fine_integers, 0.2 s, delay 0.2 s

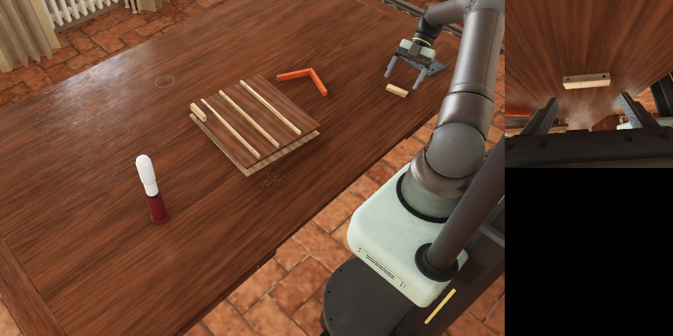R 377 -400 46, -12 70 -71, -99 -17 0, 90. Base. Camera -114 730 963, 47 -43 -77, -68 -73 0
37749,-39990,4647,-19284,16207,7992,8952,0,0,0

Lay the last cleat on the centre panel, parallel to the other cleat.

37767,-40058,4204,-19305,16227,7974,8952,0,-1,0
